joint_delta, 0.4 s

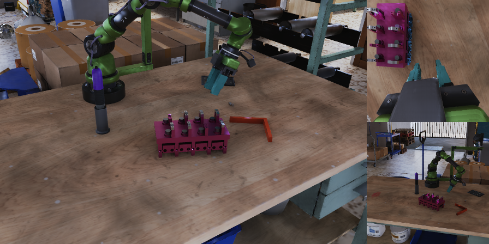R joints -28 45 18 69 -64 110 115, 398 237 133, -8 -43 -90, -98 20 -1, 40. Camera 1270 -463 631, -72 49 -49, 55 84 2

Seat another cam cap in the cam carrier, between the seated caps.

R505502599571597294686500
